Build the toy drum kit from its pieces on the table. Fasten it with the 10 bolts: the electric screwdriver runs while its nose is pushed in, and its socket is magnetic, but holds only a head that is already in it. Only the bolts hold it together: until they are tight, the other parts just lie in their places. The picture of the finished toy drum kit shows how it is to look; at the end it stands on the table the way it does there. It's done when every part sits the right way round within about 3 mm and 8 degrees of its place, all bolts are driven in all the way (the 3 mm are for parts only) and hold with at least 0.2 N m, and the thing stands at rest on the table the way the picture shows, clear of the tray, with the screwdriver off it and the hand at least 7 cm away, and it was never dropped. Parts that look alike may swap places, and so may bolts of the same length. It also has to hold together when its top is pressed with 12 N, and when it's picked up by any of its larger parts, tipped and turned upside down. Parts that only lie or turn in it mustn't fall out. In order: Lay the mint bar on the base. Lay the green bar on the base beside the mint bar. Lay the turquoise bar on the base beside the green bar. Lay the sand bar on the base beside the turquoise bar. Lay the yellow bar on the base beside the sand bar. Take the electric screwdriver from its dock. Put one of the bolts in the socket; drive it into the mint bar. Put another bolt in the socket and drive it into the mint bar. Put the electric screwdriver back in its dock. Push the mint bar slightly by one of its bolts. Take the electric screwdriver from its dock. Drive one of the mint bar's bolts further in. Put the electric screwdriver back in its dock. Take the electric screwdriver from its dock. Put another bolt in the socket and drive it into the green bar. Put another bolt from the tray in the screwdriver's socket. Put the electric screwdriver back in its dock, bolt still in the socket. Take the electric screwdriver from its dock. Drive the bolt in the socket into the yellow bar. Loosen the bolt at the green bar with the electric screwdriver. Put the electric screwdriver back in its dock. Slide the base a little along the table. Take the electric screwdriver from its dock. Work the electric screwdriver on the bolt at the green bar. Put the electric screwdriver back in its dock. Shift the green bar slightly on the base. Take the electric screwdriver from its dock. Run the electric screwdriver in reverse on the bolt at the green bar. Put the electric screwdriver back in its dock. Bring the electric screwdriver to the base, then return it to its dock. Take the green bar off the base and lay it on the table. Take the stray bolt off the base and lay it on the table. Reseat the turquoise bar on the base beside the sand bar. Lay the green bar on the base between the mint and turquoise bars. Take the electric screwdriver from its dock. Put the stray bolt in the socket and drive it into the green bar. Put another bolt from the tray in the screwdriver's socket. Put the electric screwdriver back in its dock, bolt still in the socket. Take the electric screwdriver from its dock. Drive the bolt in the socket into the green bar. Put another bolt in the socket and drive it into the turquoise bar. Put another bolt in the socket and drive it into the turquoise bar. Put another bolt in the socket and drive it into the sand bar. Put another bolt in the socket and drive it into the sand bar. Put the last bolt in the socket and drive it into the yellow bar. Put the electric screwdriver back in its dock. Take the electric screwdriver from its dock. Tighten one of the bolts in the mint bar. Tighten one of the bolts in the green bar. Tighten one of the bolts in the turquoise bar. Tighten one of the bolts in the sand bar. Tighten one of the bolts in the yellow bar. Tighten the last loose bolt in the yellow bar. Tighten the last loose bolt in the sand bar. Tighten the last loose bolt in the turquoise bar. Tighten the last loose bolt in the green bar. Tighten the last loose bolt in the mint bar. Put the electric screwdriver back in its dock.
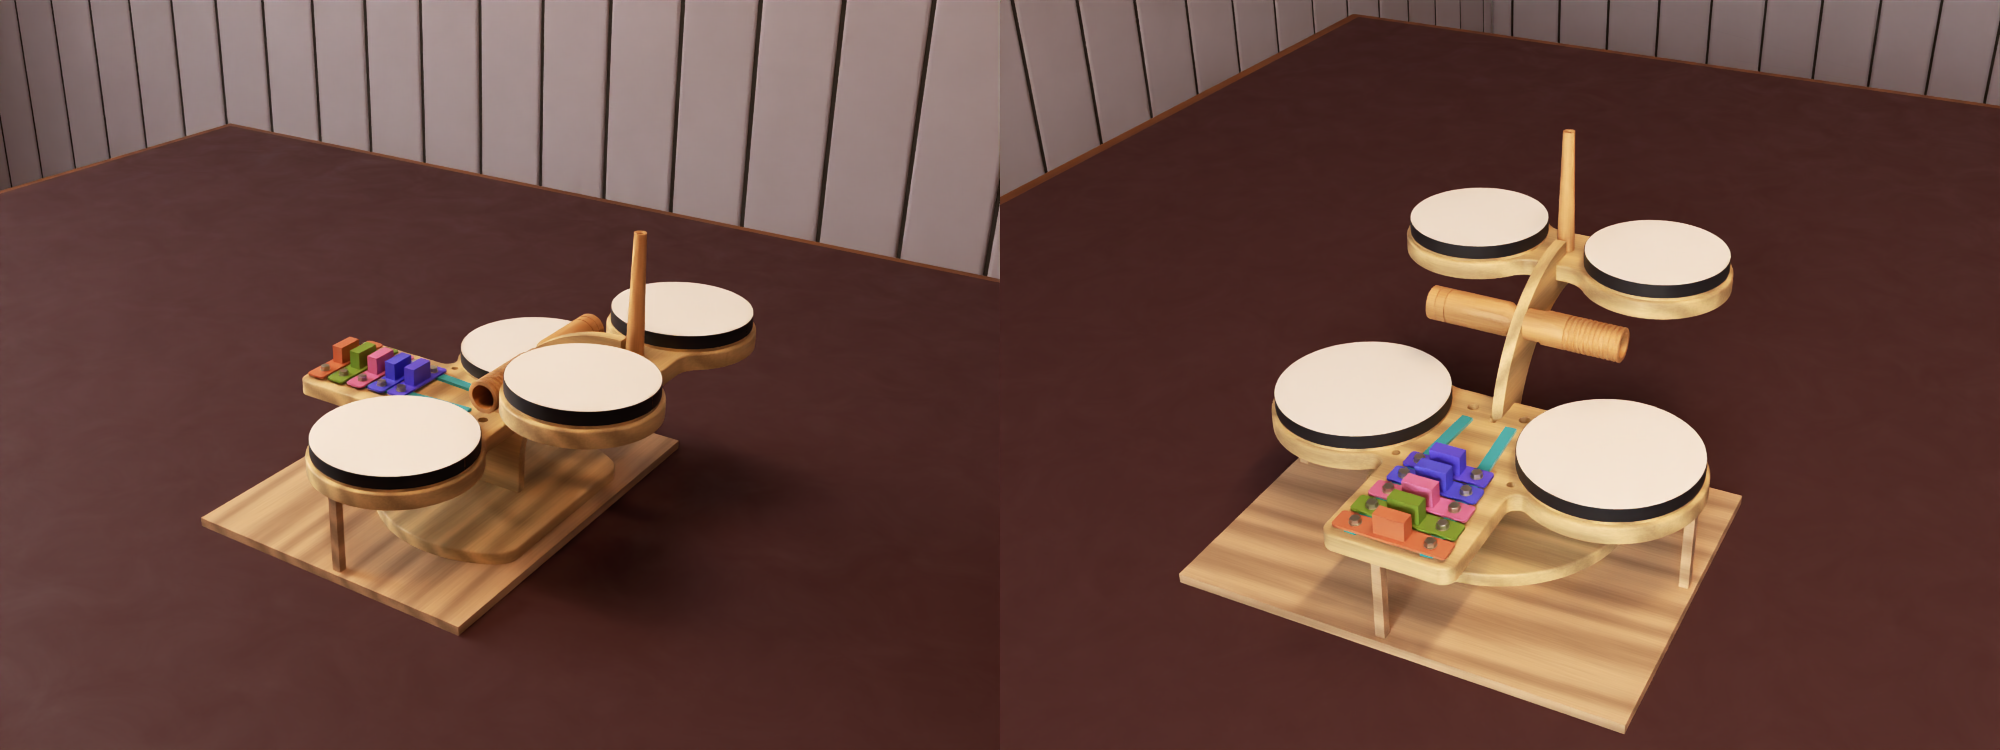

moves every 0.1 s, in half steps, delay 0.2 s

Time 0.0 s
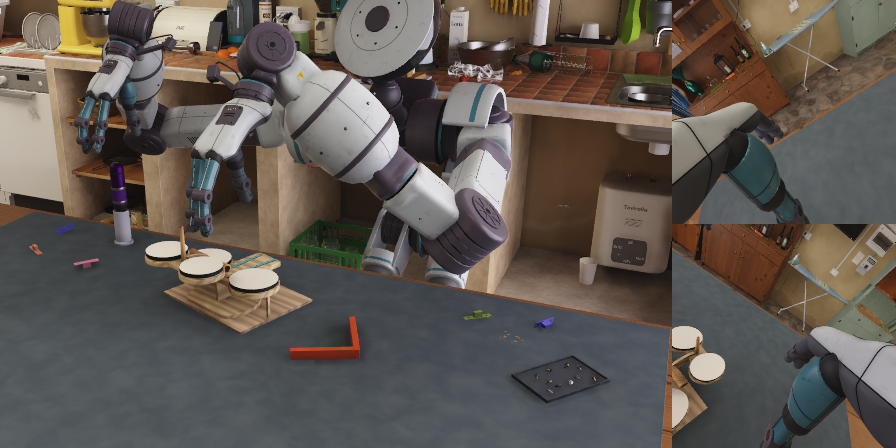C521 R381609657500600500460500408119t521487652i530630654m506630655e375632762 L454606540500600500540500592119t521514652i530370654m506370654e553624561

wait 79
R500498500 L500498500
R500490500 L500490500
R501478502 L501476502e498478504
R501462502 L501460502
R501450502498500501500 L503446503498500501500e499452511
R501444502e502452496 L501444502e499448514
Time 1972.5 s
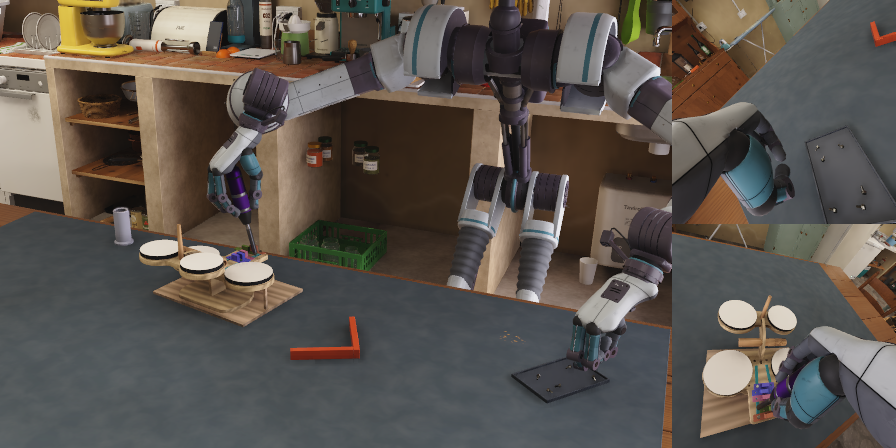C521 R448648657522598502408521466025t523537653i533580654m510583653e447624774 L609678541500600500578500563000t524456634i527428636m509446593e719626626

R501500502497490499500
R501500502497490499500
R501498502498490501500
R500498500498490501500
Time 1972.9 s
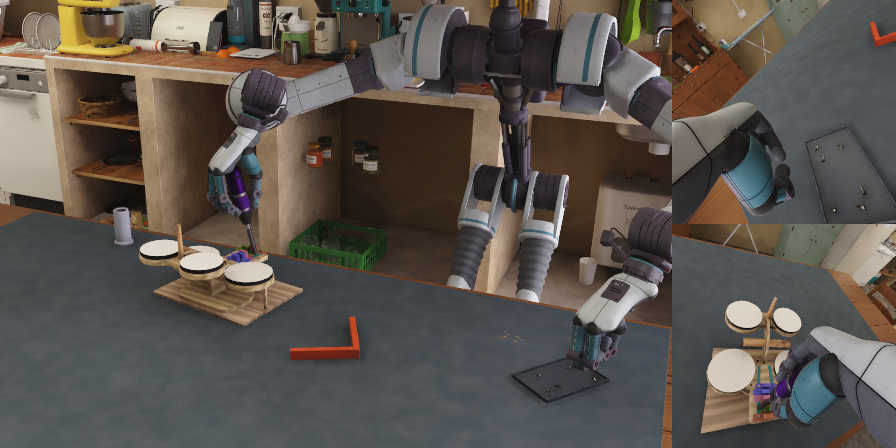C521 R448648657522598502411521459025t523537653i533580654m510583653e447623777 L609678541500600500578500562000t524456634i527428636m509446593e719626626

R500500500497490499500
R498500501497490499500
R498500501497490499500
R499498498497490499500
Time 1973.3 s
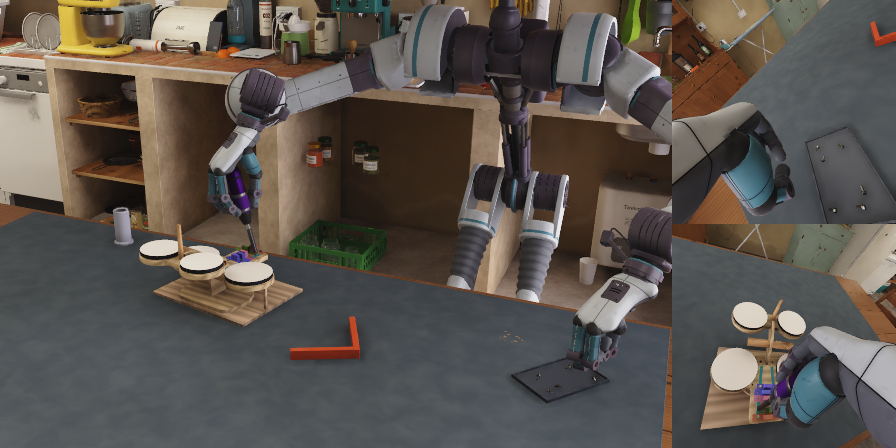C521 R448648657522598502415520452025t523537653i533580654m510583653e447621780 L609678541500600500578500562000t524456634i527428636m509446593e719626626

R502498499497490499500
R502500499497490499500
R503500501498490501500
R501500502498490501500
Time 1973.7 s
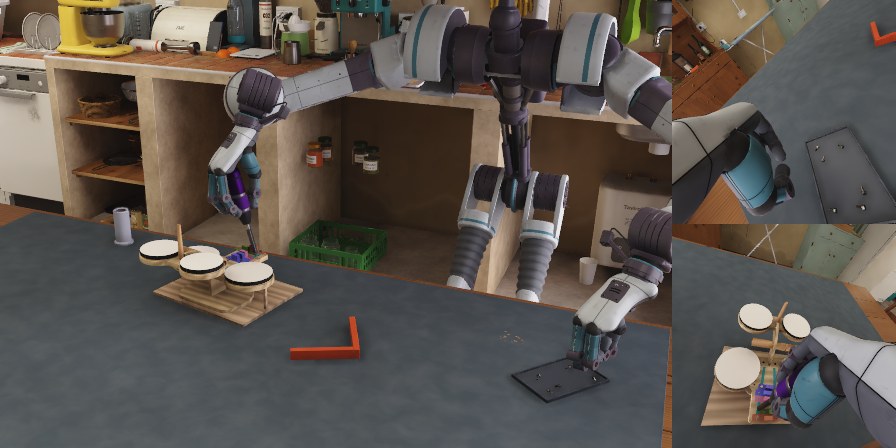C521 R448648657522598502419519445025t523537653i533580654m510583653e447620782 L609678541500600500578500562000t524456634i527428636m509446593e719626626

R499500503497490499500
R499498503497490499500t499526491
R500500500497490499500
R500500500497490499500
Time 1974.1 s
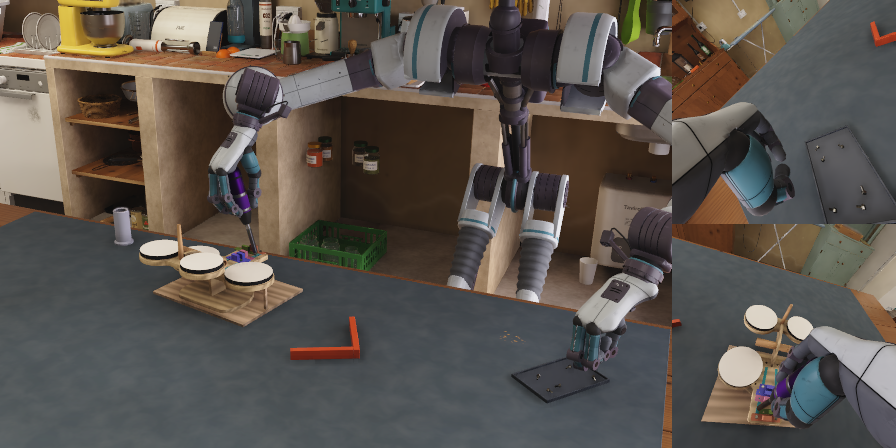C521 R448648657521598502423518439025t523537653i533580654m510583653e446619784 L609678541500600500578500562000t524456634i527428636m509446593e719626626

R500498500497492499500t500526491
R500500500497492499500
R500500500498490501500
R500500500498490501500t501526491
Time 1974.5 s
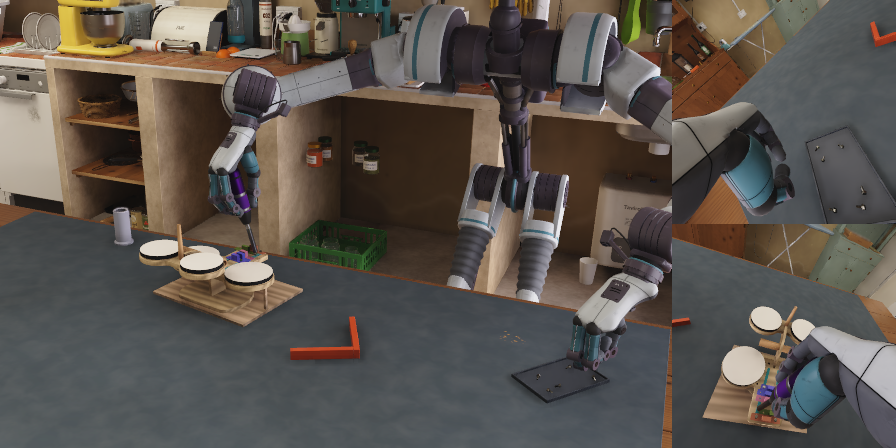C521 R448648657522598502427517434025t522537653i533580654m510583653e447618786 L609678541500600500578500563000t524456634i527428636m509446593e719626626

R500498500497490499500
R501500502497490499500
R501500502497490499500
R500500500497490499500
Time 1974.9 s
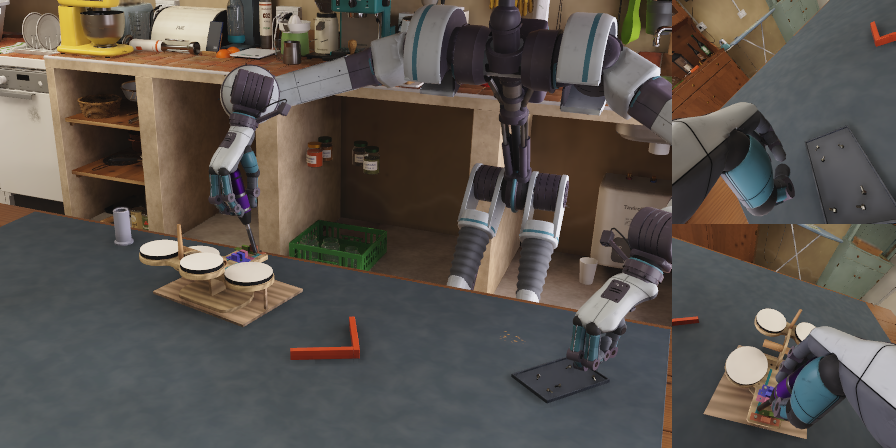C521 R448648657521598502432516428025t522537653i533580654m510583653e447616788 L609678541500600500578500562000t524456634i527428636m509446593e719626626

hold
R500500500500498500500
hold
hold
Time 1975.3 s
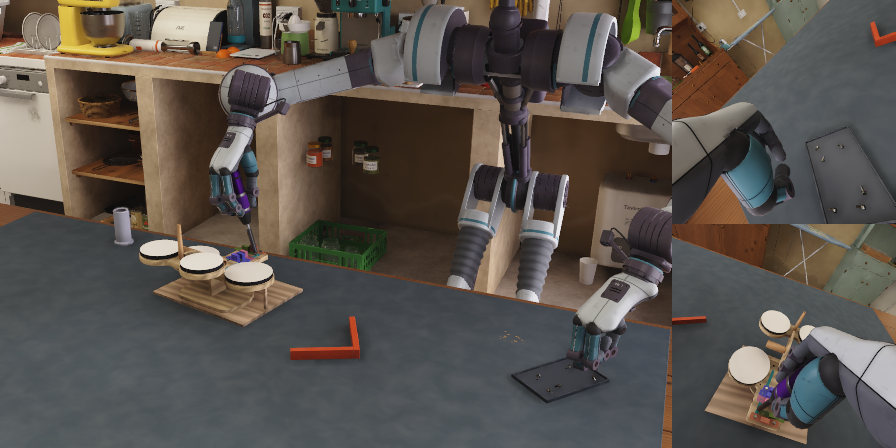C521 R448648657521598502436516425025t522537653i533580654m510583653e447616789 L609678541500600500578500563000t524456634i527428636m509446593e719626626

hold
hold
Re530598472
hold
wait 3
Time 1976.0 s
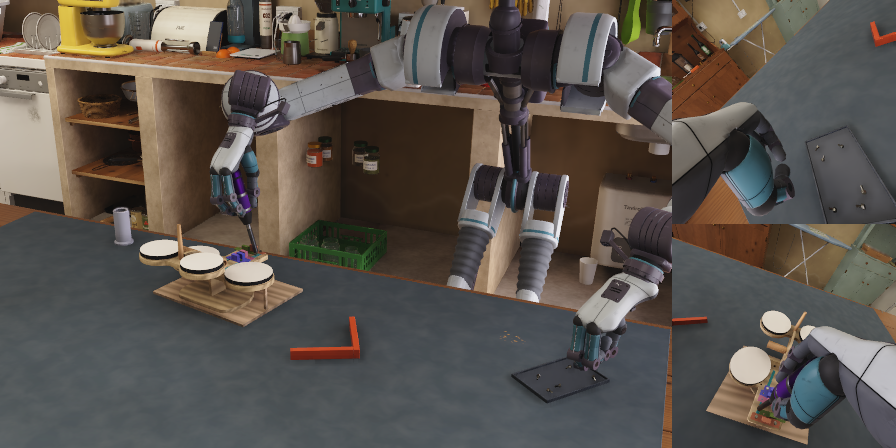C521 R448647657521598502436515425025t522537653i533580654m510583653e450628786 L609678541500600500578500563000t524456634i527428636m509446593e719626626

hold
hold
hold
hold
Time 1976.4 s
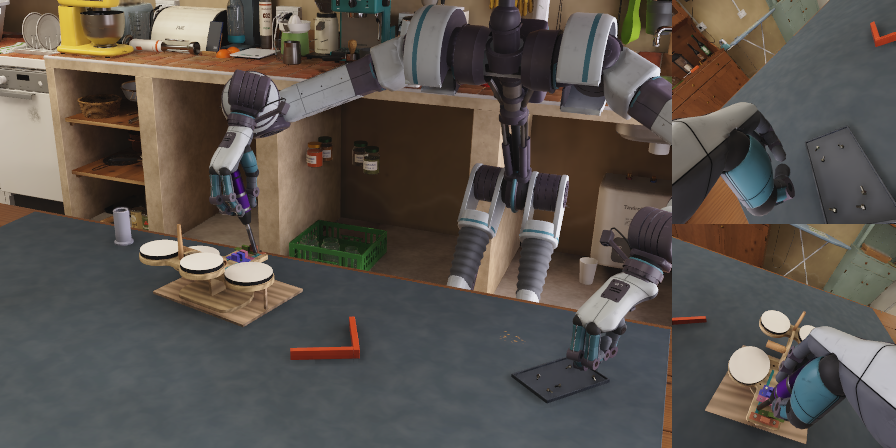C521 R448648657521598502436516425025t522537653i533580654m510583653e450628785 L609678541500600500578500562000t524456634i527428636m509446593e719626626

hold
hold
R500500500500498500500
R500500500498492501500
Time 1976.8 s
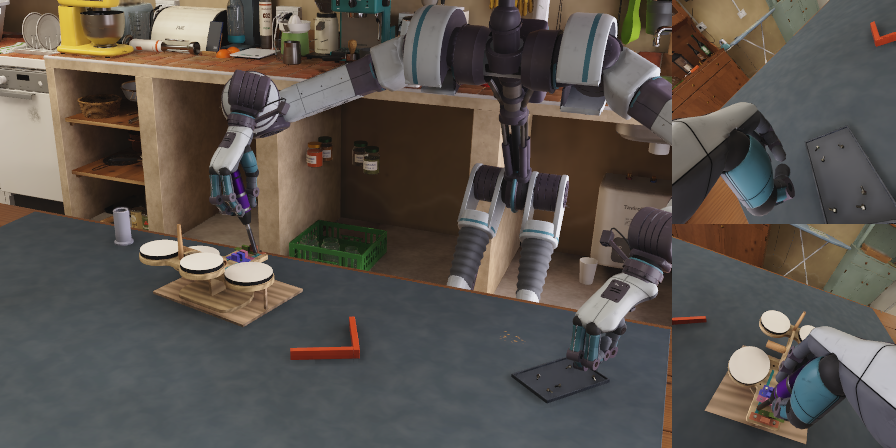C521 R448648657521598502436516425025t522537653i533580654m510583653e450628785 L609678541500600500578500562000t524456634i527428636m509446593e719626626

R501500502497484499500
R501500502496480500500
R500500500494478499500
R501498502494478499500t502526491
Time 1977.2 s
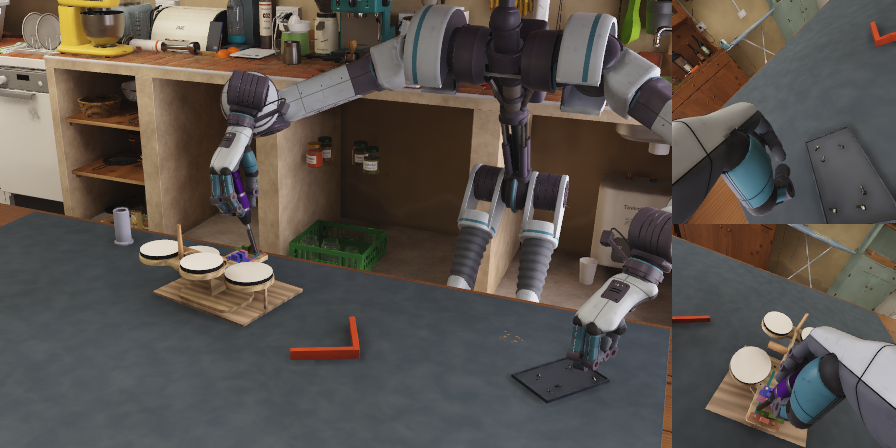C521 R448648657521598502442515420025t522537653i533580654m510583653e450627787 L609678541500600500578500562000t524456634i527428636m509446593e719626626

R501500502496478500500
R501500502496480500500
R498500501494480499500t501526491
R498500501494480499500
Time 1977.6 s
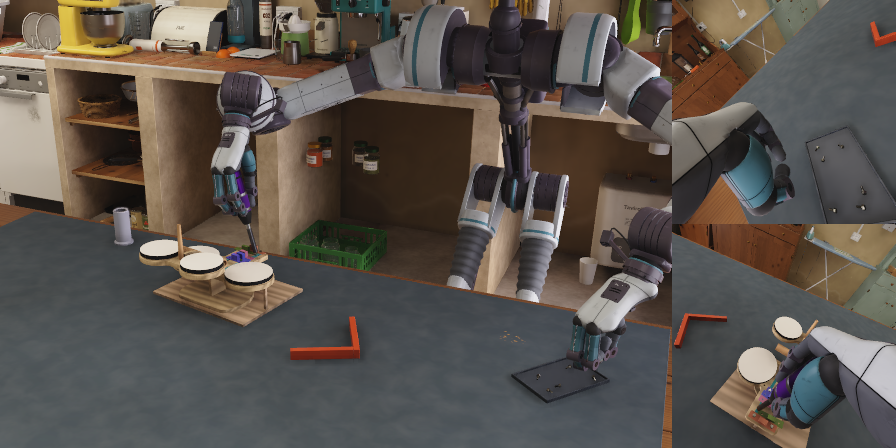C521 R448648658520598502455511411025t523537653i533580654m510583653e451627789 L609678541500600500578500562000t524456634i527428636m509446593e719626626

R498498501496480500500
R500500500496480500500i499491497
R499500498496478500500
R502500499496478500500
